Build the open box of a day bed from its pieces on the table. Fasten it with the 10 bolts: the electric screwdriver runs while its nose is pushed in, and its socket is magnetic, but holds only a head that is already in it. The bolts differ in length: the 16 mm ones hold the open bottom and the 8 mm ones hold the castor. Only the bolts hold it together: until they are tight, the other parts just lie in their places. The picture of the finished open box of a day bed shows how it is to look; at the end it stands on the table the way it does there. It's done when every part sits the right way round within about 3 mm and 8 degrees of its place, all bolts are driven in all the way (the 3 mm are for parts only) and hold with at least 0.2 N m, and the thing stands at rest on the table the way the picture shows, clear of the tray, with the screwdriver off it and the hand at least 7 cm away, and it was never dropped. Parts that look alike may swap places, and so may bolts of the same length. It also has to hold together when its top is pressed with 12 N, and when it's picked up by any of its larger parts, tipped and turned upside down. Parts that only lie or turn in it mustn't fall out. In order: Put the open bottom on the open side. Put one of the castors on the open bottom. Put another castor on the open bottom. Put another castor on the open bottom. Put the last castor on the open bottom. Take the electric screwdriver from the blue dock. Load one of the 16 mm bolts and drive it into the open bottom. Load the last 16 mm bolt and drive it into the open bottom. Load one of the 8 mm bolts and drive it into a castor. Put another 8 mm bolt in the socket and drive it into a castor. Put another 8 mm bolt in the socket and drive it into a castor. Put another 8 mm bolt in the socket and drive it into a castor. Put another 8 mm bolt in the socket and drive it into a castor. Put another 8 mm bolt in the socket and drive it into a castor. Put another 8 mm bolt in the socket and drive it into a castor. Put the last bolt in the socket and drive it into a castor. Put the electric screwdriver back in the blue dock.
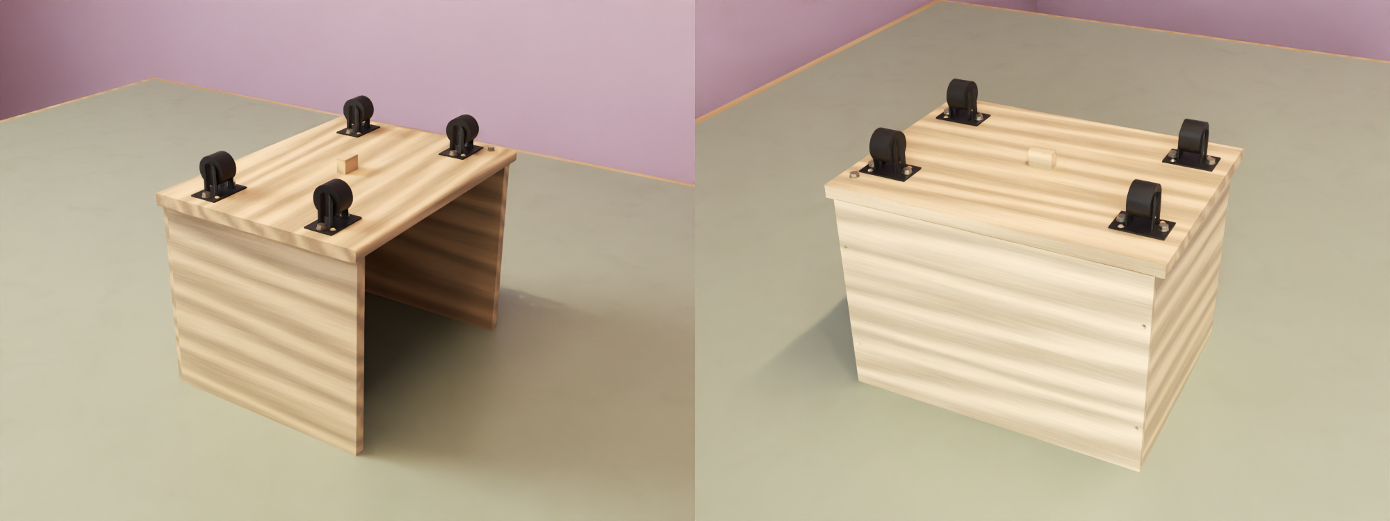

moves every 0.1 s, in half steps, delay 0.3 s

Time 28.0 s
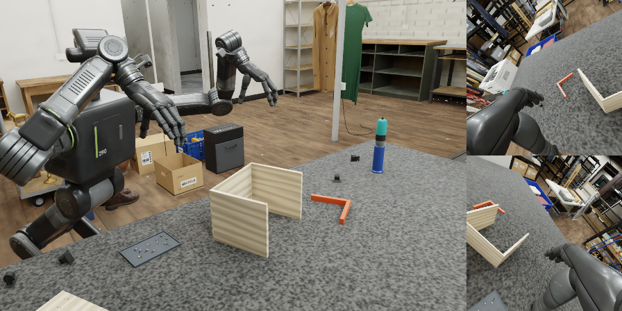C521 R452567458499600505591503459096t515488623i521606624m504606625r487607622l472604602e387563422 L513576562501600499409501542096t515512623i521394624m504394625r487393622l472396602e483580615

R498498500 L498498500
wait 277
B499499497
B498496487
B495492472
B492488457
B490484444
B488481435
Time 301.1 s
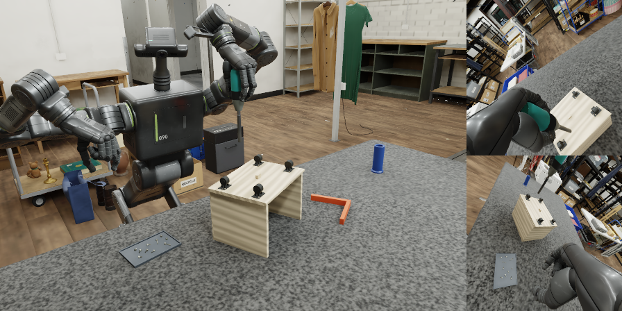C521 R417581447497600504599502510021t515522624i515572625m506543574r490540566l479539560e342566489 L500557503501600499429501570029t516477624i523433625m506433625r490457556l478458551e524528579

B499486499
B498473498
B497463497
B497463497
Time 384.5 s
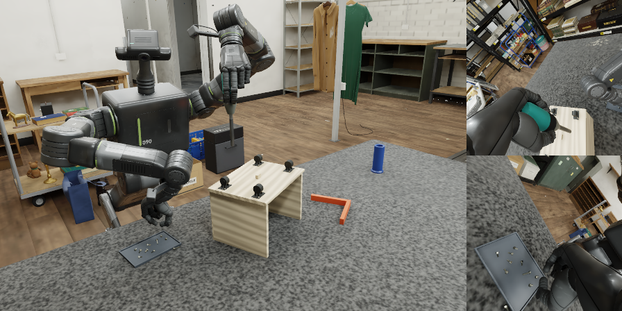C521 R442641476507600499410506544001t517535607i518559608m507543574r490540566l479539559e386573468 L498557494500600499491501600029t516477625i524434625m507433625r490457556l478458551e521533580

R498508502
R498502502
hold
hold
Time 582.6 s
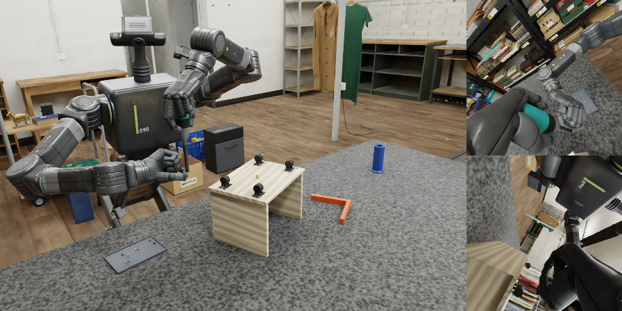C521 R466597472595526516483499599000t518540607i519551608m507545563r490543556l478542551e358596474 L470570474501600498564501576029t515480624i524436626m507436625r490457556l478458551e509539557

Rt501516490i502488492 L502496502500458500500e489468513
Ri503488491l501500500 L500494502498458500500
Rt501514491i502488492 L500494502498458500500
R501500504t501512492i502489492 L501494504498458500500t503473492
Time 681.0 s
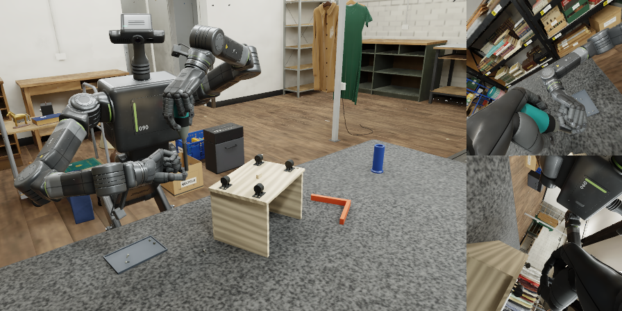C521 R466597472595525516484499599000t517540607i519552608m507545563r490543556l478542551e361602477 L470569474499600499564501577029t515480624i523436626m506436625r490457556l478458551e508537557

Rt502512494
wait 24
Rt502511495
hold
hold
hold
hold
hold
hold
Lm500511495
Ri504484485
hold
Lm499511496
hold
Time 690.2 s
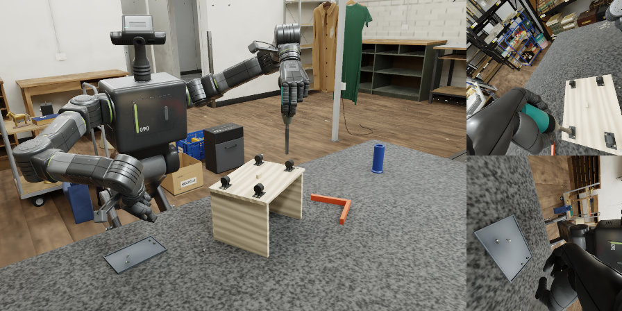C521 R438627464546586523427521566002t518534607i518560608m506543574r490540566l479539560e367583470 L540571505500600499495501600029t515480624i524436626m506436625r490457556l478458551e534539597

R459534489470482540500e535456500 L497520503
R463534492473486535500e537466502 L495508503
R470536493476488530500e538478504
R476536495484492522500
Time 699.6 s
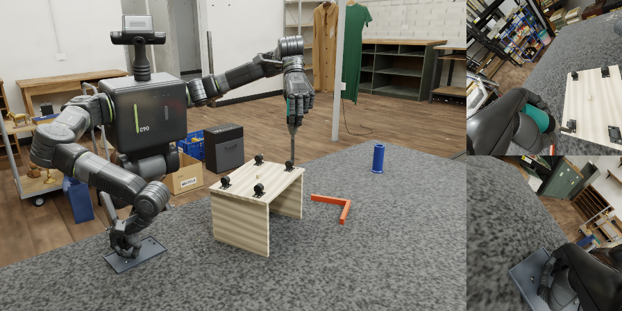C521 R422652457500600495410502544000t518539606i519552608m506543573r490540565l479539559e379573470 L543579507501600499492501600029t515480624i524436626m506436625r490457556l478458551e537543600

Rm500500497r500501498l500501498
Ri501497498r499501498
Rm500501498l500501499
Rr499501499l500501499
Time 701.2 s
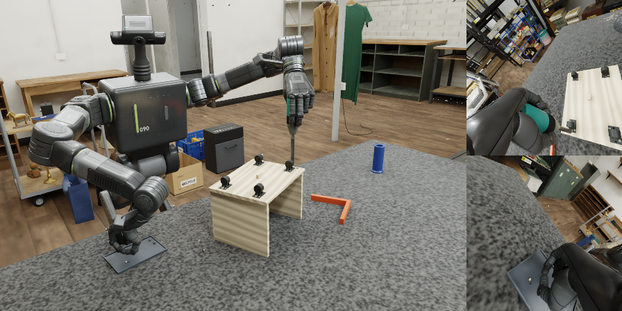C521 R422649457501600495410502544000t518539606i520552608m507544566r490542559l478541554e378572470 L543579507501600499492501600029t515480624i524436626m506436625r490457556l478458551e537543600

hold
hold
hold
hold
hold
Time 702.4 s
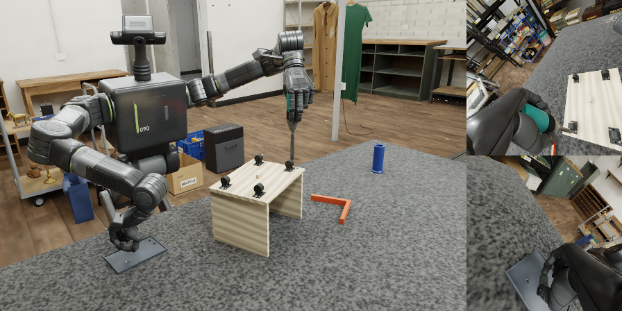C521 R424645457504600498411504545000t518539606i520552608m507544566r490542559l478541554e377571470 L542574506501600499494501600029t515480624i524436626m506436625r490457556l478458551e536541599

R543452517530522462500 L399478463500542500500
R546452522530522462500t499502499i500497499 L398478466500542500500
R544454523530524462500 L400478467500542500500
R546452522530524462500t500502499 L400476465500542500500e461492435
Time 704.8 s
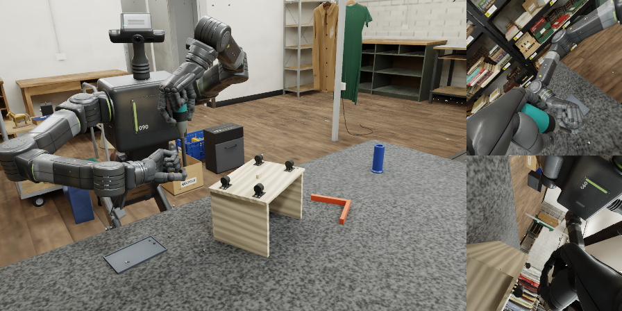C521 R466596472596525516484499599000t518540606i519551607m507544566r490542559l478541554e356581472 L469564470499600499588501548029t515480624i524436626m506436625r490457556l478458551e498538550

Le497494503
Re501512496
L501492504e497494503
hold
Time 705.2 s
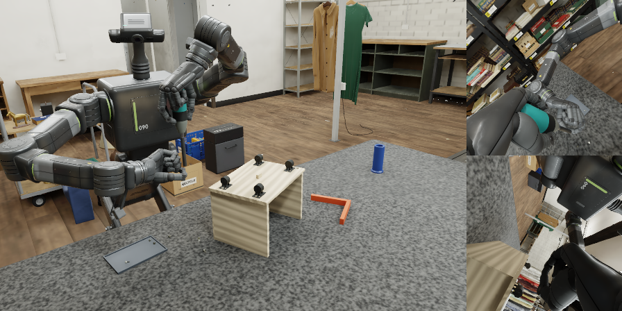C521 R466596472595525516484499599000t518540606i519551607m507544566r490542559l478541554e356581472 L469564470499600499588501548029t515480624i524436626m506436625r490457556l478458551e498538550

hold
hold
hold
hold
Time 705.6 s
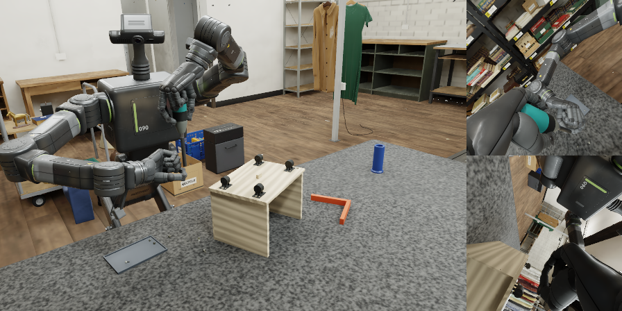C521 R466596472595525516484499599000t518540606i519551607m507544566r490542559l478541554e356582472 L469564470499600499588501548029t515480624i524436626m506436625r490457556l478458551e498538550

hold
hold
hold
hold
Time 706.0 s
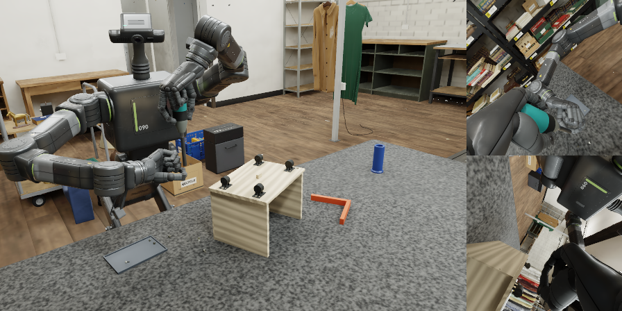C521 R466597472595525516484499599000t518540606i519551607m507544566r490542559l478541554e356582472 L469564470499600499588501548029t515480624i524436626m506436625r490457556l478458551e498538550

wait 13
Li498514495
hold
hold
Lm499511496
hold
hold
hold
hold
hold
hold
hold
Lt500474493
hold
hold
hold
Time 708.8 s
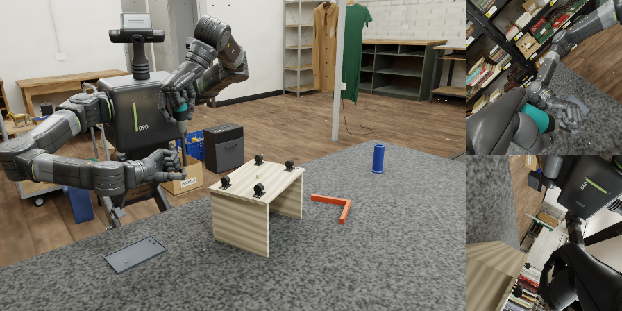C521 R466597472595525516484499599000t518540606i519551607m507544566r490542559l478541554e356582472 L469564470499600499588501548029t515480624i524436626m506436625r490457556l478458551e498538550

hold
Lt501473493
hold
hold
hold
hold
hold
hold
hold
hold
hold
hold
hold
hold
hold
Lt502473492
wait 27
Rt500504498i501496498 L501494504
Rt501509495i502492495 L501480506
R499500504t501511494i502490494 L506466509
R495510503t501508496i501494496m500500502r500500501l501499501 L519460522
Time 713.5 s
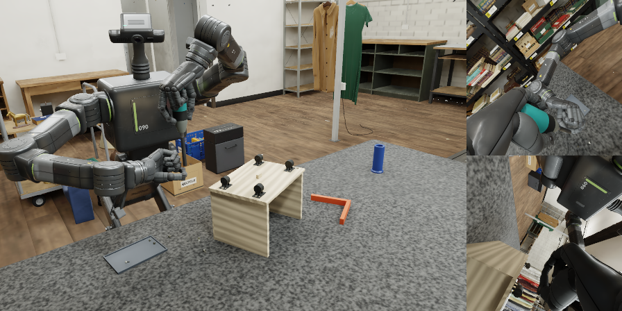C521 R466597472595525516484499599000t518540606i519551607m507544566r490542559l478541554e356582472 L469564470499600499588501548029t515480624i524436626m506436625r490457556l478458551e498538550

R486524501496498499500t500503498i500500499m500501503r500498503l500500502 L535470537
R479538499485496497500t500495500i499508500m500499507r500497504l501498504 L545480543
R477546499472492494500t500494500r500498504l501498503 L539490538
R480544501456488487500i499506501r500500502l501498503 L524496523
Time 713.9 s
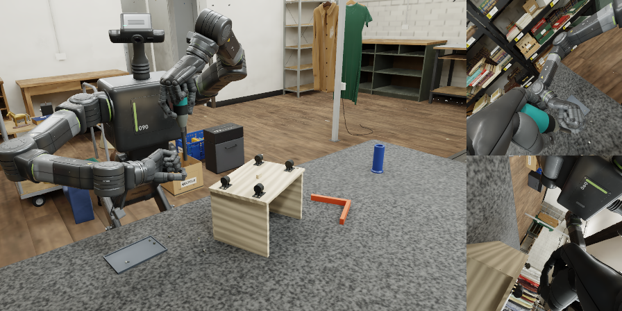C521 R465597472595525516484499599000t518541606i519550607m507544566r490542559l479541554e355582472 L471560471499600499588501548029t515480624i524436626m506436625r490457556l478458551e497536550

R482536502441482483500m500500502r500500502l500500502
R486528501432476481500r500501501
R488526501430472481500r500501501
R490524502432470481500r500501501
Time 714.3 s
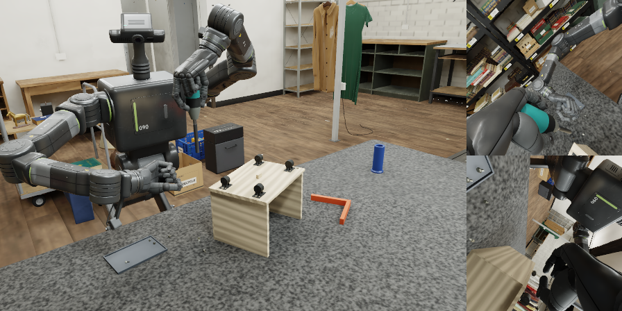C521 R461605472596524516479516597000t518536606i518558607m507543573r490539564l479538558e353584473 L478558478499600499588501548029t515480624i524436626m506436625r490457556l478458551e506536555

R490522502432468479500l500500501
R488522501432464479500e494486499
R487522499434460480500
R490520500436458482500
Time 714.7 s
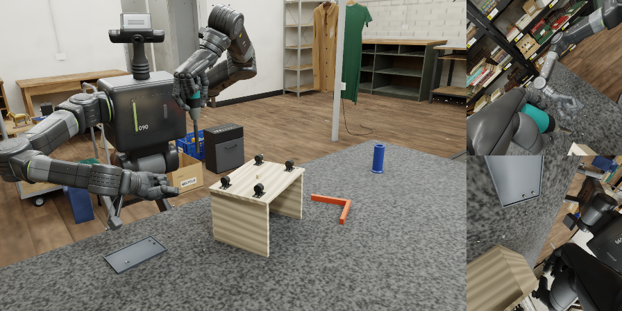C521 R458611473595520523470558575001t518535606i518559608m507543574r490540565l479539559e351582473 L478558478499600499588501548029t515480624i524436626m506436625r490457556l478458551e506536555

R492520502436456482500
R494518501439456483500
R492518500439452483500
R494518499441452485500
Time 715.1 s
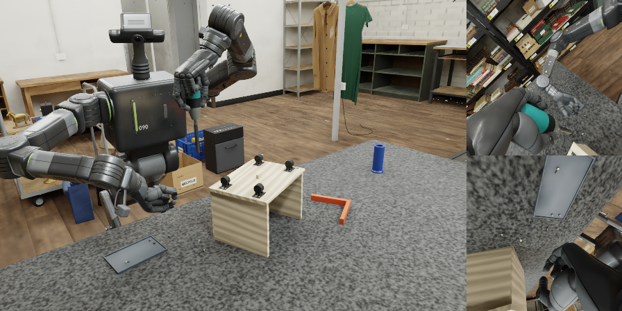C521 R455616474590520539466588533001t518535606i518559608m507543574r490540566l479539560e350580473 L478558478499600499588501548029t515480624i524436626m506436625r490457556l478458551e506536555

R494518501444450486500
R495518503444450488500
R495518503446448488500e502492498
R495518503446446488500
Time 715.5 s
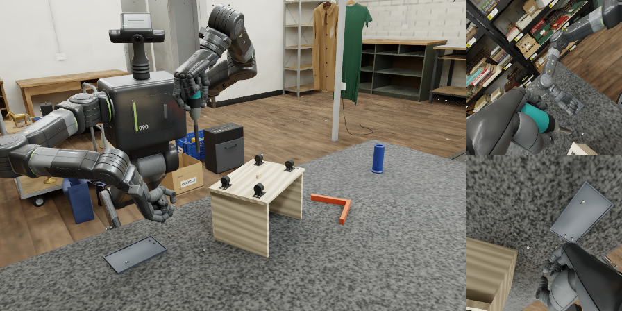C521 R453621475578529556474596486001t518535606i518559608m507543574r490540566l479539560e349580473 L478558478499600499588501548029t515480624i524436626m506436625r490457556l478458551e506536555

R495516503446444490500
R493514506447444492500
R493514506447444492500 Lm501511495
R494516508447442493500
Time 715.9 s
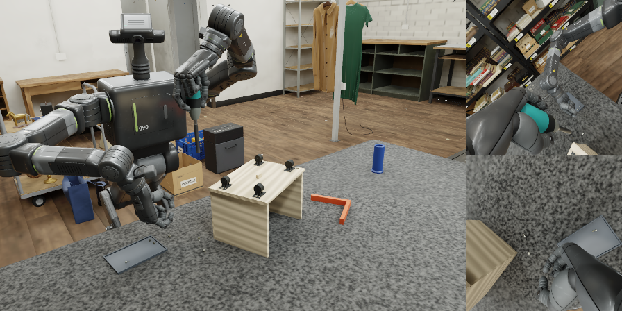C521 R450627475560545566494585447001t518535606i518559608m507543574r490540566l479539560e349579473 L478559478499600499588501548029t515480624i524436626m506436625r490457556l478458551e506537555

R492518510448442495500
R494518510448442495500 Li497514495
R492518510448440495500
R494518512448440497500
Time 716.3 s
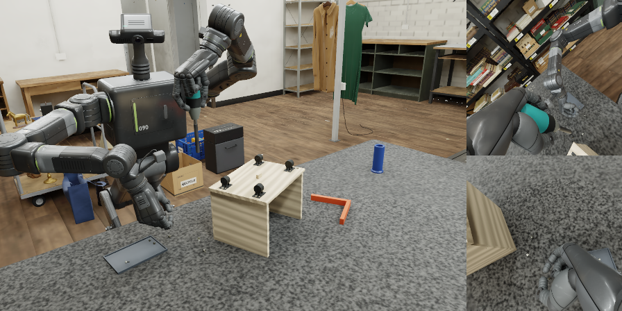C521 R448631474537566565524561424001t518535606i518559608m507543574r490540566l479539560e349579473 L478558478499600499588501548029t515480624i524436626m507436625r490457556l478458551e506536555

R492518512447440500500e496494501
R492518512447440500500
R490518510449442499500
R491522512451446501500
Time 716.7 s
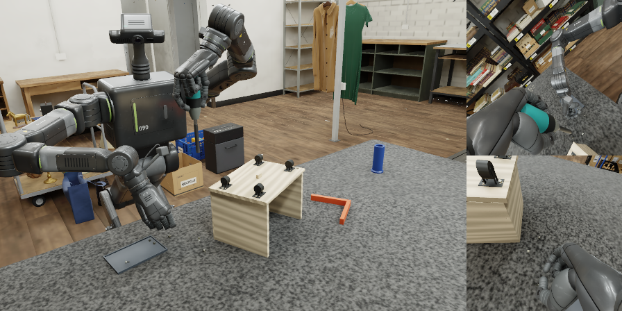C521 R445636474516586549556533424001t518535606i518559608m507543574r490540566l479539560e348579473 L478558478499600499588501548029t515480624i523436626m507436625r490457556l478458551e506537555

R492524512457452501500
R496528509469466501500
R497528507482480500500
R499522504
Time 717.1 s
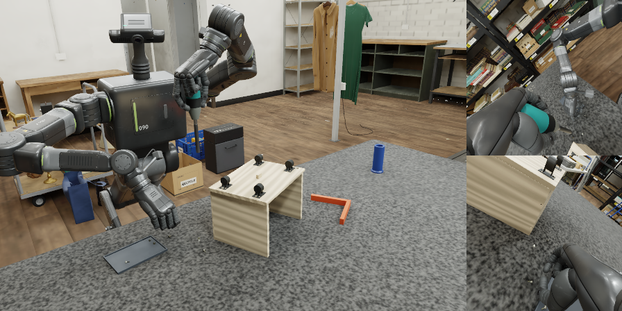C521 R444640474502598520582510444001t518535606i518559608m507543574r490540566l479539560e346579474 L478558478499600499588501548029t515480624i523436626m507436625r490457556l478458551e506536555

R500514502
R500506500500500500500
hold
Lt502473492
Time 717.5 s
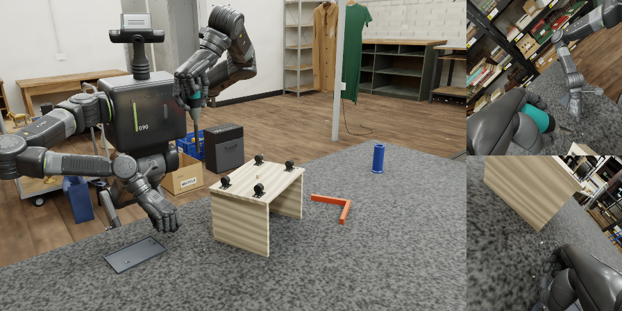C521 R443646474499600505591503458001t518535606i518559608m507543574r490540566l479539560e346581474 L478558478499600499588501548029t515480624i523436626m507436625r490457556l478458551e506536555

hold
hold
hold
hold
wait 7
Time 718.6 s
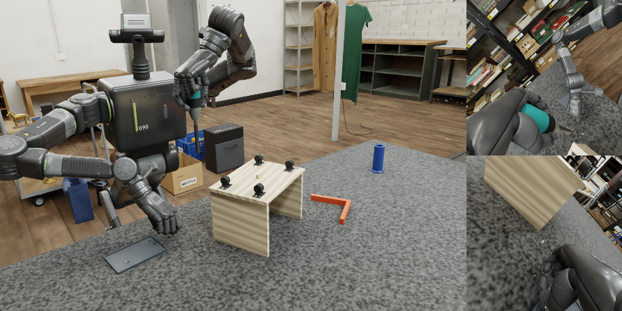C521 R443647474499600505591503458001t518535606i518559608m507543574r490540566l479539560e346582474 L478558478499600499588501548029t515480624i523436626m507436625r490457556l478458551e506536555

R501498504
R502502508 Lm499511495
R505508511
R505512515 Li498513496
R506514517
R505514513
R502514510 Li498514495
R501512506
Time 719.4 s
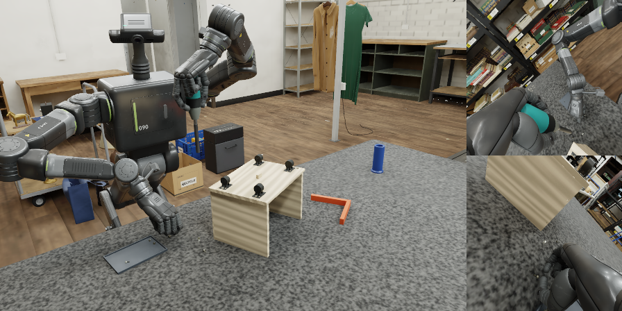C521 R444648475499600505591503458001t518535606i518559608m507543574r490540566l479539560e347583474 L478558478499600499588501548029t515480624i523436626m507436625r490457556l478458551e506536555

R501510506
R501506504
hold
hold
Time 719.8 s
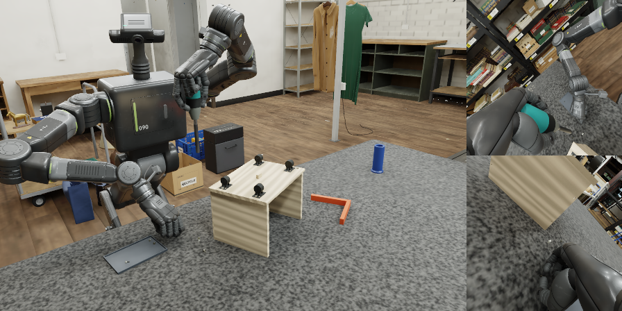C521 R444651477499600505591503458001t518535606i518559608m507543574r490540566l479539560e348585474 L478558478499600499588501548029t515480624i523436626m507436625r490457556l478458551e506536555

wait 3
R502498502
hold
R502500502
Rt500502500i500498500
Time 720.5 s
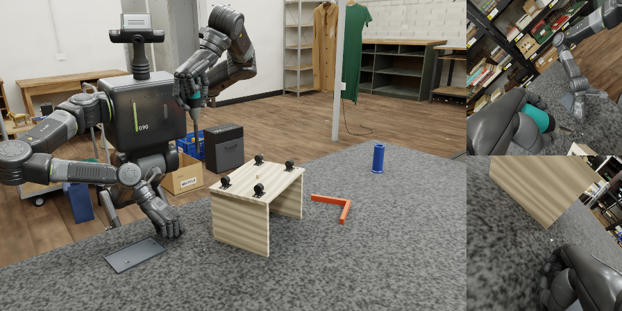C521 R444653477499600505591503458001t518535606i518559608m507543574r490540566l479539560e348585474 L478558478499600499588501548029t515480624i523436626m507436625r490457556l478458551e505536555

Rt500505500i501495500
Rt500504500
Rt500503500i501495500
Rt500502500i500496500
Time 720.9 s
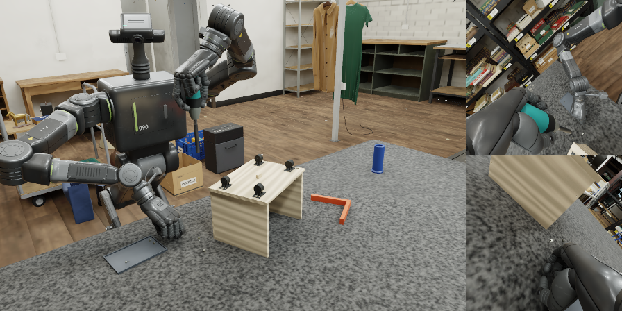C521 R445653477499600505591503458000t518536606i518558608m507543574r490540566l479539560e349585474 L478558478499600499588501548029t515480624i523436626m507436625r490457556l478458551e505536555

R498500502t500503500
Rt500499500i500499500
Rt500502498i500498498m500500498r500500499l500501498
Rm500500497r500500497l501500497
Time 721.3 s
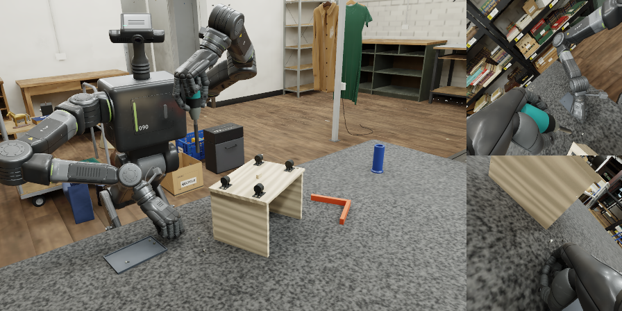C521 R445653477499600505591503458000t518539607i519552608m507543574r490540566l479539560e349585474 L478558478499600499588501548029t515480624i523436626m507436625r490457556l478458551e505536555

Rt500503498i500497498m500500497l501500497
Rm500500497r500500497l501500497
Rm500500497r500500497
Rm500500497l500501498e494524508 Li498513496
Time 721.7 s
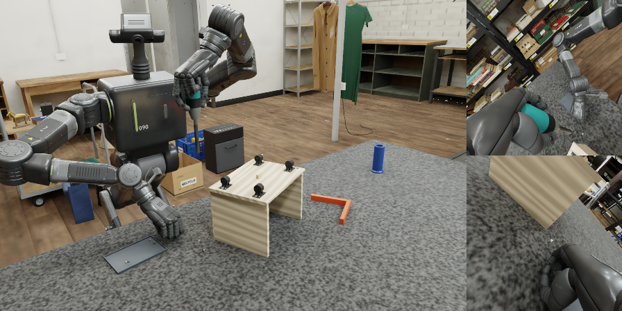C521 R445653477499600505591503458000t518539606i519553607m507543572r490540564l479539558e348585474 L478558478499600499588501548029t515480624i523436626m507436625r490457556l478458551e505536555

Rm500500497r500501498
Rl500501499
Rl500501499
Rr499501499
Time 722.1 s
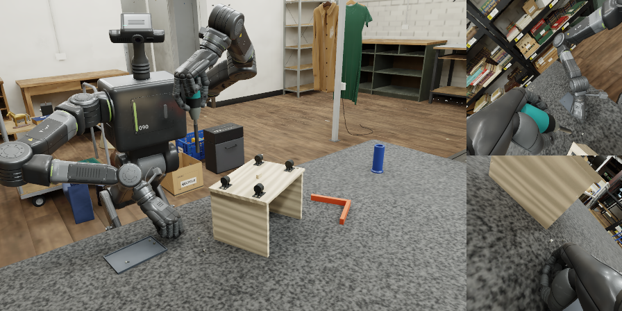C521 R445653477499600505591503458000t518539606i519552607m507544568r490540561l479540555e348586474 L478558478499600499588501548029t515480624i523436626m507436625r490457556l478458551e505536555

hold
R500498502
R500494502
R498488502
R500478502
R500476502
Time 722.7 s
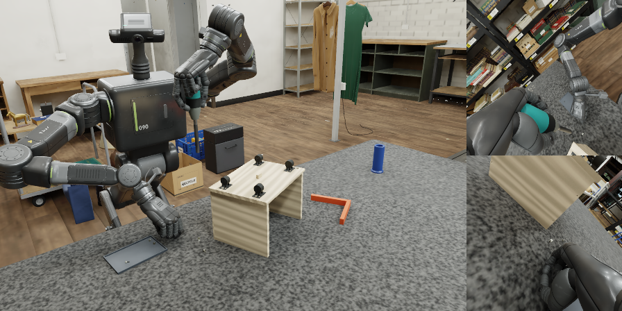C521 R444653477499600505591503458000t518539606i519552607m507544567r490542559l478541554e348588475 L478558478499600499588501548029t515480624i523436626m507436625r490457556l478458551e505536555

R500482502
Rt500502499
hold
hold
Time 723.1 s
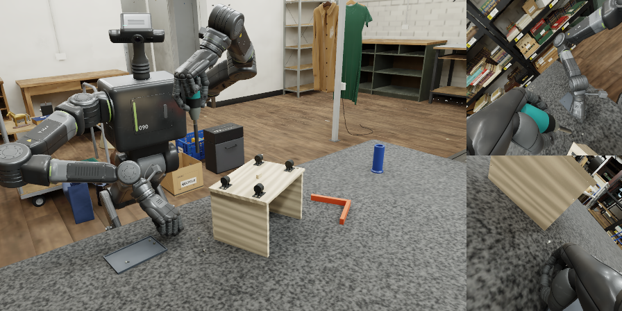C521 R444650477499600505591503458000t518539606i519552608m507544567r490542559l478541554e347587475 L478558478499600499588501548029t515480624i523436626m507436625r490457556l478458551e505536555

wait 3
Ri501497498
hold
hold
Rm500501499 Lm499512495
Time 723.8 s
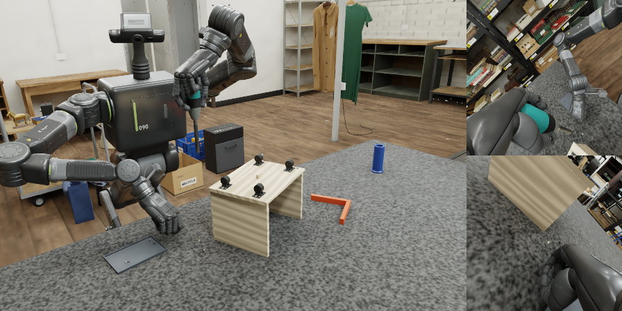C521 R444649477499600505591503458000t518539606i519552608m507544567r490542559l478541554e347587475 L478558478499600499588501548029t515480624i523436626m507436625r490457556l478458551e506536555

hold
hold
hold
hold
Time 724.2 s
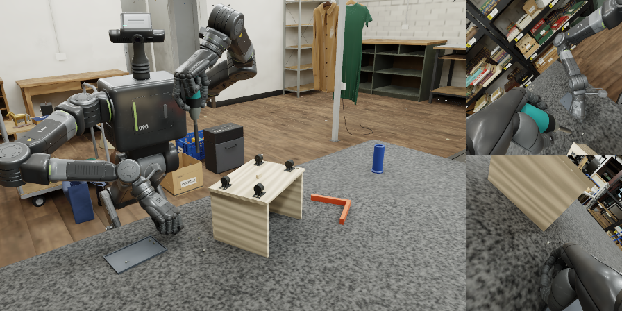C521 R444649477499600505591503458000t518539606i520552608m507544566r490542559l478541554e347587475 L478558478499600499588501548029t515480624i523436626m507436625r490457556l478458551e506536555

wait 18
Rt501502499
hold
hold
hold
hold
hold
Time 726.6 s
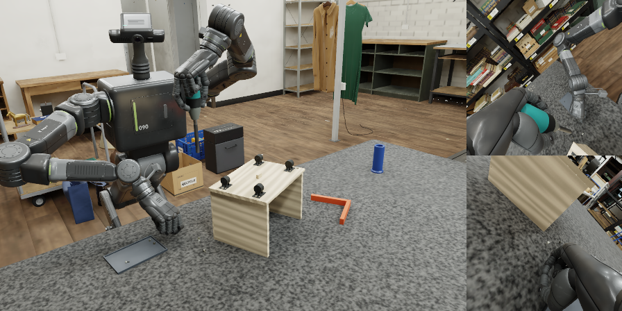C521 R444649477499600505591503458000t518539606i520552607m507544566r490542559l478541554e347587475 L478558478499600499588501548029t515480624i523436626m507436625r490457556l478458551e506536555

R500494502 L496494501
R500482502504504499500 L483488489
R504470499512514499500 L468486476m499511496
R507462496529530500500 L456490467
R511460493543544500500 L456498467
R510464491552554503500 L473500480
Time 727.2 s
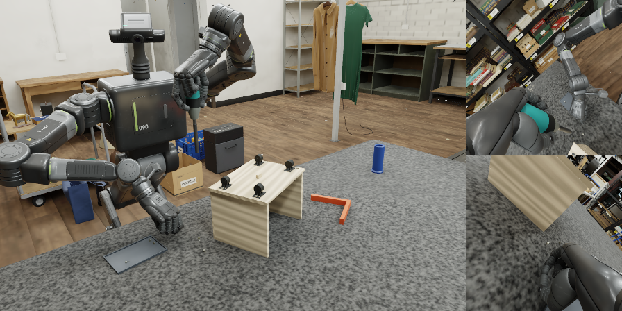C521 R444649477499600506590503457000t518539606i520552607m507544566r490542559l478541554e347586475 L477558477499600499588501548029t515480624i523436626m507436625r490457556l478458551e504536554

R513466493554558502500
R513470493554558502500
R513470493552558505500 L502496508498500500500
R508472492553560507500
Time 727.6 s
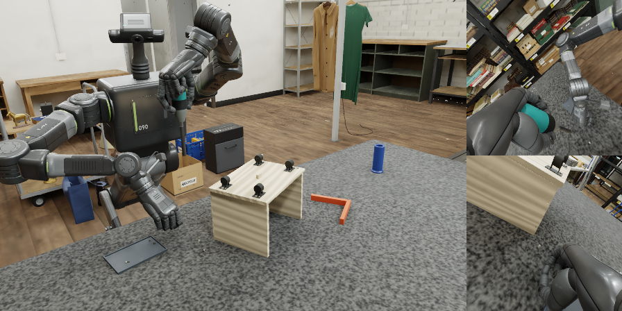C521 R445642477504595530577516438000t518539606i520552607m507544566r490542559l478541554e349584474 L469558470499600500588501548029t515480624i523436626m506436625r490457556l478458551e493535548

R509472494553560507500
R507472496553558507500
R508472498551558509500
R508472498552558511500e507494496
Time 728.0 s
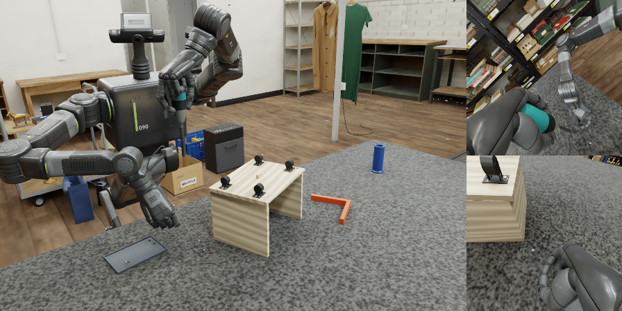C521 R448636477519580557548543424000t518539606i520552607m507544566r490542559l478541554e351584473 L469558471499600499588501548029t515480624i523436626m506436625r490457556l478458551e494535549

R510474498552558511500 Le496494501
R510474498554556510500
R508472500554556512500
R509474502555554514500 Lt501474492
